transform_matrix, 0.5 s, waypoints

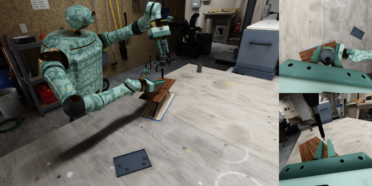R 608 4 188, 63 76 -16, 77 -64 0, 12. L 619 9 367, 31 -26 -91, -64 -77 0, 31. Base. Camera 782 -847 601, -30 82 -48, 95 31 -6
right matrix: 0.103 0.769 0.631 0.608 0.128 -0.640 0.758 0.004 0.986 0.003 -0.165 0.188; gripper: 0.012
left matrix: 0.705 -0.638 0.310 0.619 -0.583 -0.770 -0.259 0.009 0.404 0.002 -0.915 0.367; gripper: 0.031
base: 0.000 0.000 0.000

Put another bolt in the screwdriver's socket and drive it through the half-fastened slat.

left matrix: 0.704 -0.638 0.311 0.618 -0.583 -0.770 -0.259 0.008 0.405 0.001 -0.914 0.375; gripper: 0.000
